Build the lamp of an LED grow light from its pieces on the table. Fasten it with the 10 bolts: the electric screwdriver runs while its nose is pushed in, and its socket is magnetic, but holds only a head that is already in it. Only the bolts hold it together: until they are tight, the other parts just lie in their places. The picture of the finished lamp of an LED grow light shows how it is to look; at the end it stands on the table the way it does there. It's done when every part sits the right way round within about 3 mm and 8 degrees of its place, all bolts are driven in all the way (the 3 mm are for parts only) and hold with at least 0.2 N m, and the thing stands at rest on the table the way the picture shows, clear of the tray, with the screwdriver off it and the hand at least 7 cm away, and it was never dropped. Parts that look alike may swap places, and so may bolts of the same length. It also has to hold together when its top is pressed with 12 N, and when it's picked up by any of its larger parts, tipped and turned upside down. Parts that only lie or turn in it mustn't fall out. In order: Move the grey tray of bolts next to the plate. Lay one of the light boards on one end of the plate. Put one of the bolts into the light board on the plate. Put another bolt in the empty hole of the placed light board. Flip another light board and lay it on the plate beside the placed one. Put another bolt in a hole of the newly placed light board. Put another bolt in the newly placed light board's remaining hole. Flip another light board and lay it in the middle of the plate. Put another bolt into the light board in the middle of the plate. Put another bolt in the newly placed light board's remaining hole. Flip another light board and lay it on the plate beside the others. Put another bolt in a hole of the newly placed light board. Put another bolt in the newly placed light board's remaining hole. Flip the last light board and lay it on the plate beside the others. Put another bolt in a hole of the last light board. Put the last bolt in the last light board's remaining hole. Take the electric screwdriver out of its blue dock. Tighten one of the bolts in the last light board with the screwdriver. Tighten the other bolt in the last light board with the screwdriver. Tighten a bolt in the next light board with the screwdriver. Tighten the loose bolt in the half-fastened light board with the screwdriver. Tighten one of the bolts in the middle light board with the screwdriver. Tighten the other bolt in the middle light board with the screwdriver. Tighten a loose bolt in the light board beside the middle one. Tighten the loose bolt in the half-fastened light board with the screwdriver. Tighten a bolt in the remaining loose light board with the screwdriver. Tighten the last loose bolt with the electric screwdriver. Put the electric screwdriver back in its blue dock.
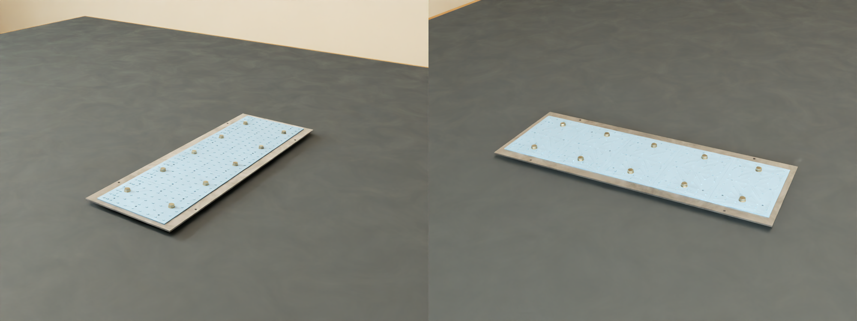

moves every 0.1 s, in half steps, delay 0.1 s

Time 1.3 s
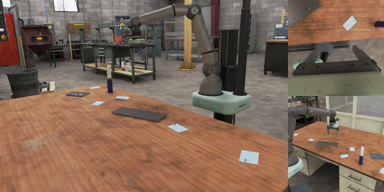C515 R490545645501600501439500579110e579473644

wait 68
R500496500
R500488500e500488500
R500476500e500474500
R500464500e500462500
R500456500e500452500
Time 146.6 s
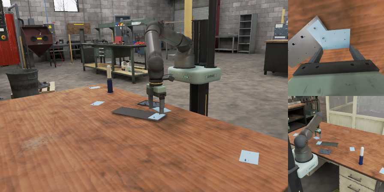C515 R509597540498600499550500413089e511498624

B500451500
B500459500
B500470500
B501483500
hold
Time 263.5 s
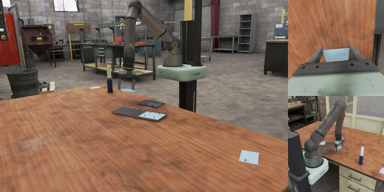C515 R466594638482598488581521555089e490459690

R469492433501442529500
R467492434502444531500
R467490432504444532500
R470486431504444532500
R474484426504446532500e492518484
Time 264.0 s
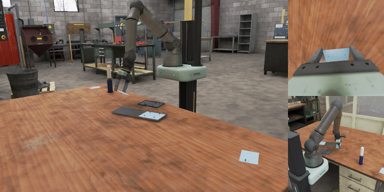C515 R457592619466590475530536588089e491462679

R478482422503446534500
R489484417504444532500
R503486415504444526500
R518494414505442519500
R533500421507438514500
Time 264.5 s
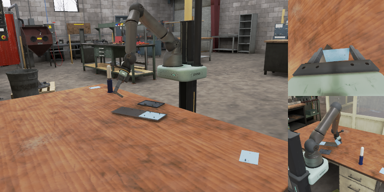C515 R455588596460581457470533590089e491467672

R544506430511438511500
R551512439514438508500
R552518448517438507500
R551518456518440508500
R550516462520442510500
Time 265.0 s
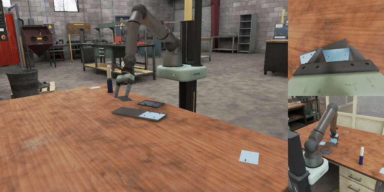C515 R468591579482584450421518559089e498469659

R549516466521440511500
R545514471521440511500
R543514475520442510500
R541510480520442510500e536516461
R538506481521440513500
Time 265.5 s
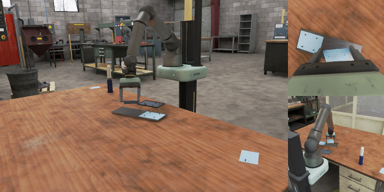C515 R481596571499592462400502507089e510473646

R537504483521440513500
R533504488519442512500
R531500489520440510500
R530496491521440511500
R525496491521442513500
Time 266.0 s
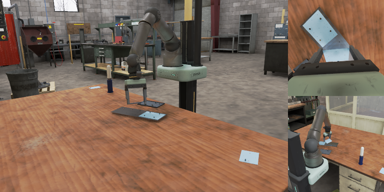C515 R490596567505598482414495449089e517478638

R523494492521444511500
R520496493520452510500
R516504494514464508500
R510514496509478504500
R504526495504490502500
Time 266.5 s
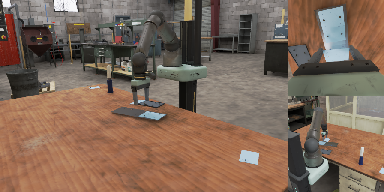C515 R495596566500600500445500417089e522483633

R502530496
R499532497
R498528499
R499520502
R499510502
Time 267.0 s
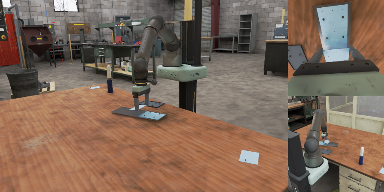C515 R495604565499600501447501415089e521488631

hold
R500502500
hold
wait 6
R498502499
R498506499
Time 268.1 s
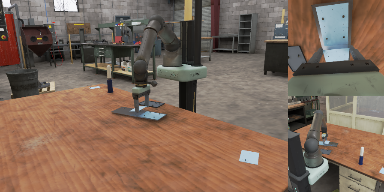C515 R495605565499600501447500415089e521489631

R498510499
R498514499
R499516497
R501516498
R500514500
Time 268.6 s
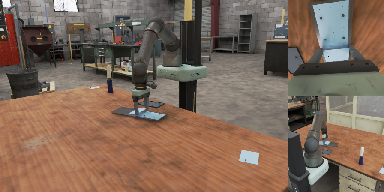C515 R495609565499600501447500415089e520492630

R499510502
R502506501
R502504501
R502504501
R502504501
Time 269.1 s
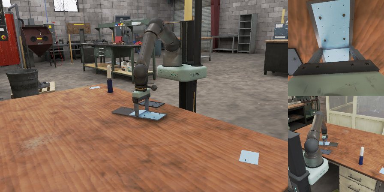C515 R495610565499600501447500415089e520493629

hold
hold
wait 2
R500500500500498500514
R500500500500498500503
hold
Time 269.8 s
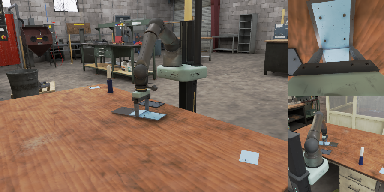C515 R495610565499600501448500415100e520493629

R500500500500502500506
hold
hold
R500498500
R500490500e504494500
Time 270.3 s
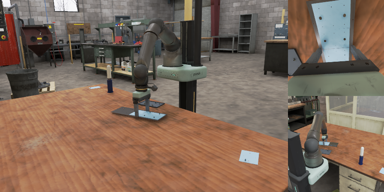C515 R495610565499600501447500415097e521493629

R500480500
R500470500
R499466502
R500470500
R501482498
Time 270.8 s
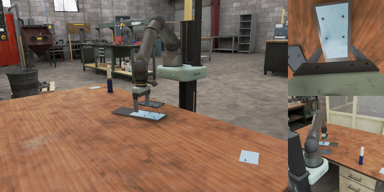C515 R495603565499600501447500415097e522487631

R499492497
hold
hold
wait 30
R500498500500500500460
R501492503500500500460
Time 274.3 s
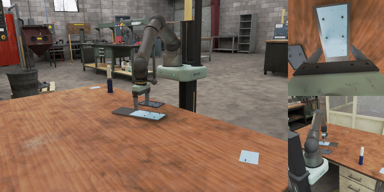C515 R495602565499600501447500415097e522487631

R502486505502502501460
R505478513507508505460
R508474523512516514460
R515476537519528521484
R522482550526538526500
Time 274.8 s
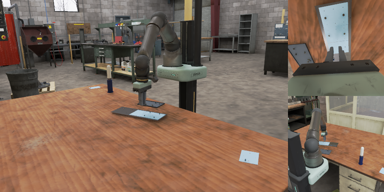C515 R497596569492599508439501421010e530482631

R526488558533544529500
R530494562538546529500e577528471
R533500566540548528500
R537502567542548524500
R539504568546548519500
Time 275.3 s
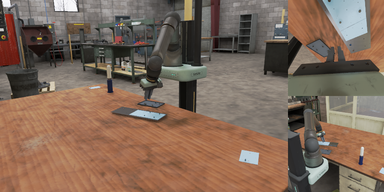C515 R505594586479586546411502455010e548489624

R541506567548548514500
R542510565548548509500
R542510561548548505500
R541514554545544501500
R538522548541540500500
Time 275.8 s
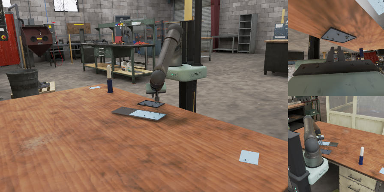C515 R516595604501555584400502500010e545509619

R530528536531532498500
R519532523520522498500
R510532513512512498500
R504532506
R501524503
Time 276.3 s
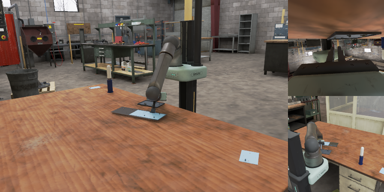C515 R523603611520536591402501522010e540523618

R500516500
R500508500
hold
hold
hold
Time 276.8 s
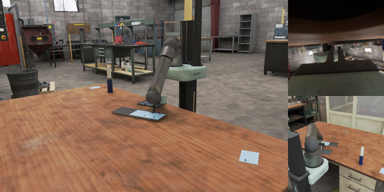C515 R523606611520536591402501522010e540525618

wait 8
R499504502
R499506502500502500500
R500510500
R500510500
R500508500
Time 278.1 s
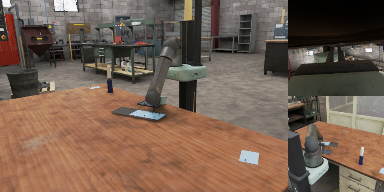C515 R523608611521536591403501522010e539526618

R498506499
hold
hold
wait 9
R500500500500500500497
hold
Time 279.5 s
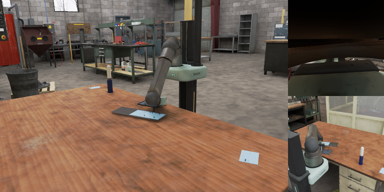C515 R522609611521536591403501522009e539527618

R500500500500500500497
hold
hold
hold
hold
R500500500500500500508
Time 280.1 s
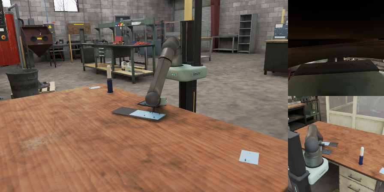C515 R522609611521536591403501522004e539527618

hold
hold
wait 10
R500500500500500500504
R502498501
R502494501
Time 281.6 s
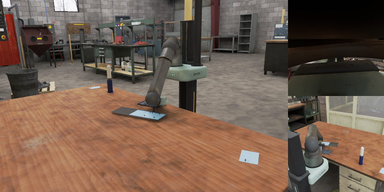C515 R523609611521536591403501522005e539527618

R500486500
R498478499e507484499
R497468497498498499500
R496460494496492500500
R485460485489480500500
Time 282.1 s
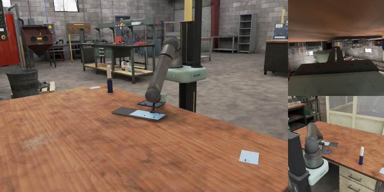C515 R522601610519538591402501520005e541519618

R472472478483470499500
R460480466474458500500
R455488457466448499500
R453492450465444496500e538434507
R453492450464444492500
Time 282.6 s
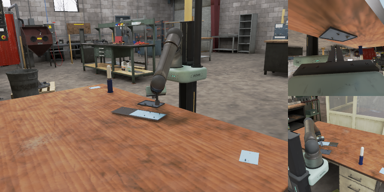C515 R511596601484560579403503478005e549505619

R454496449466442488500
R456500449467442486500
R461498449466444482500
R463500448471444477500
R466502447474444474500
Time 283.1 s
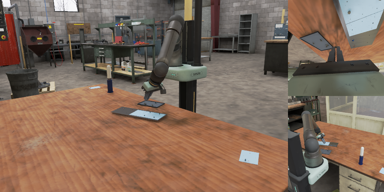C515 R499596586463584541429503429005e548487625

R468502448477444471500
R468502448480444470500
R469506448483444467500
R471508451487444464500
R470508453489444463500
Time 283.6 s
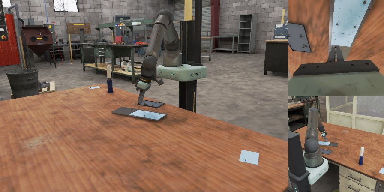C515 R490598572479597509478504403005e527482631

R470508457493446465500
R473510465496450468500
R478516474498462473500
R484522482500472480500
R492526488498484488500
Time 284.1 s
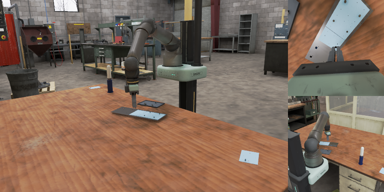C515 R484601563504600502520501402005e507496635

R498528495500494496500
R503522499
R501514498500500500500
R500506500
R500502500
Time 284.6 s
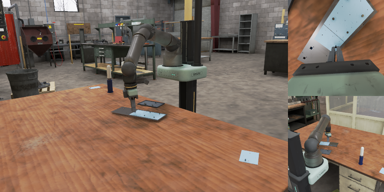C515 R484606562506600502523500403005e505501634

hold
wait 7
R500502500
hold
R499504502
R499506502
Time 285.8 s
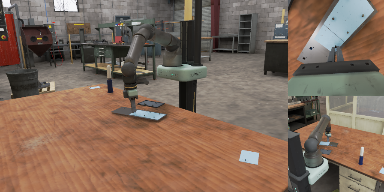C515 R484607562506600502523500403005e505501634

R500506500
R500504500
R500504500
R500504500
R500506500
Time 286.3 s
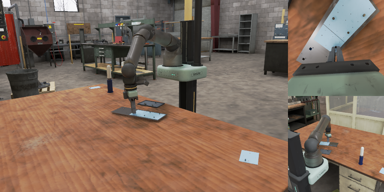C515 R484608562506600502523500403005e505502634

R502506501
hold
R501502498
hold
hold
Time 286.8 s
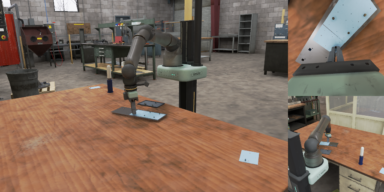C515 R484609562506600502523500403005e505503633

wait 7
R500502500
R500506500
R498506499
R500506500500496500500
R501506498500484500500
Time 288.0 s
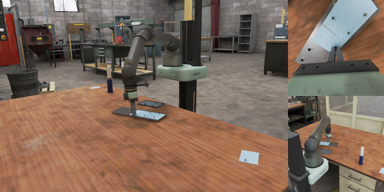C515 R484610562506600502524500403005e505503633

R503506499500470500500
R503506499500454500500e504508495
R503504499500444500500
R503504497500442500500
R501504498500446500500
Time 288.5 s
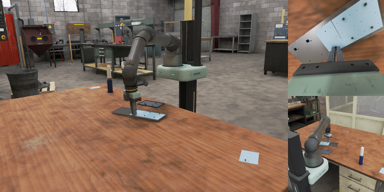C515 R484610561505600505563501422005e505505633

R501504498500456500500
R503504499500476500500
R502502501500502500500
R501502503500526500500
R500502504500546500500
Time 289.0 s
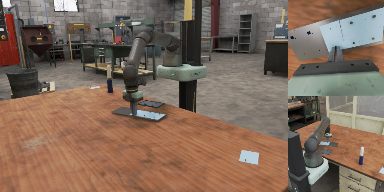C515 R484610561504600505571501429005e505506633

R498502504500556500500
R498502504501558498500
R498504504501558498500
R501502503500558500500
R501502503500558500500
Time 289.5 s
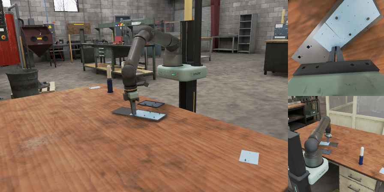C515 R484610562506600501523500403005e506503633

R502502505500558500500
R502504505500558500500
R502504505501558498500
R502504505501558498500
R503504503501558498500
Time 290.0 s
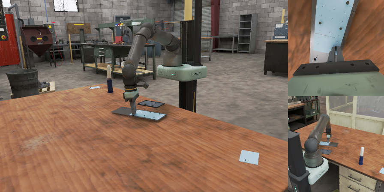C515 R484610563506600497467499406005e508498633

R504504502501558498500
R504504502501558498500
R506504502500558500500
R504504502500558500500
R504504502501558498500
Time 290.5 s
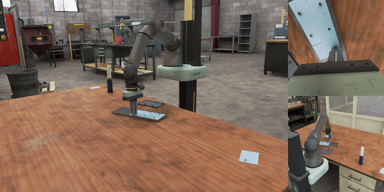C515 R485610563504600494421499438005e512494632

R504504502501558498500e528496490
R504504502501558498500
R504504502500558500500
R502504501500558500500
R502504501501558498500
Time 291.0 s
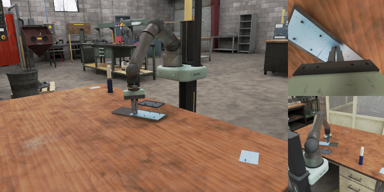C515 R486610564500600492400499490005e520493630

R503504499501552498500
R503504499500542500500
R501504498500528500500
R501502498500512500500
R502500501
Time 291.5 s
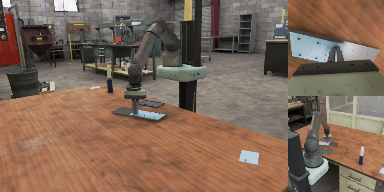C515 R486610564498600493403500524005e524493628

hold
hold
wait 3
R500500500501500498514
R500500500501500498508
hold
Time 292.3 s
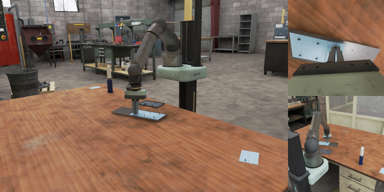C515 R486610564498600492403500524012e524493628

hold
hold
R500494500
R500488500
R502480501
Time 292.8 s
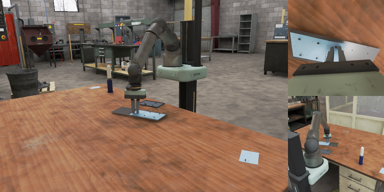C515 R486608564498600492403500524013e524492628

R502478501
R501480498
R498488499
R498494499
hold
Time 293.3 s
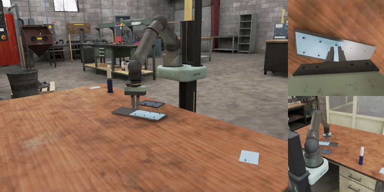C515 R487604564498600492403500524013e525489629

R500500500
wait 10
R500496500
R501488503500502500500
R503480508503506499500
R506476516508516497500
